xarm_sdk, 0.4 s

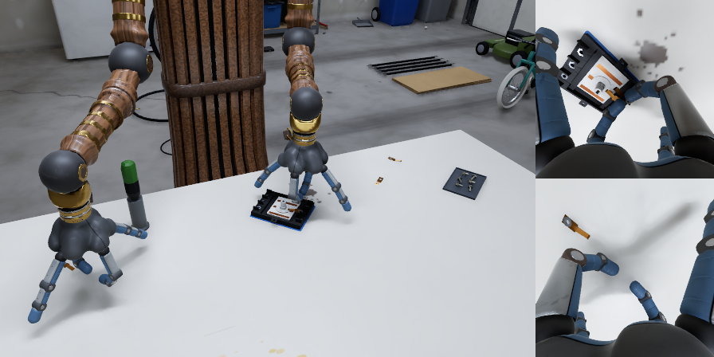R 602 -477 28, 0 0 -100, 80 60 0, 34, tips 0 -27 163, 146 0 158, 0 27 163, -146 0 157. L 505 74 43, 0 1 -100, -70 71 1, 7, tips 0 14 163, 132 0 168, 0 -13 162, -132 0 168. Base. Camera 1364 -362 745, -77 30 -56, 36 93 1
right.set_servo_cartesian([601.9, -476.9, 27.6, -180.0, -0.1, 127.1])
right.set_gripper_position(148)
right.move_thumb(0.0, -26.9, 162.9)
right.move_index(145.6, -0.2, 157.7)
right.move_middle(0.3, 26.7, 162.7)
right.move_ring(-146.1, -0.2, 157.3)
left.set_servo_cartesian([505.1, 74.3, 43.0, 179.6, 0.4, -135.5])
left.set_gripper_position(31)
left.move_thumb(0.0, 14.0, 162.9)
left.move_index(131.8, -0.2, 168.0)
left.move_middle(-0.3, -12.7, 161.8)
left.move_ring(-132.2, 0.4, 168.3)
base.move(0.0, 0.0, 0.0)

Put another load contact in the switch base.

right.set_servo_cartesian([602.0, -476.8, 27.6, -180.0, -0.1, 127.1])
right.move_thumb(0.0, -26.6, 162.6)
right.move_middle(0.3, 25.9, 162.6)
right.move_ring(-145.4, -0.2, 157.7)
left.set_servo_cartesian([505.8, 75.3, 24.3, 179.7, 0.4, -135.5])
left.set_gripper_position(14)
left.move_thumb(0.0, 13.1, 161.2)
left.move_index(132.1, -0.2, 167.8)
left.move_middle(-0.3, -10.6, 160.1)
left.move_ring(-132.3, 0.3, 168.2)
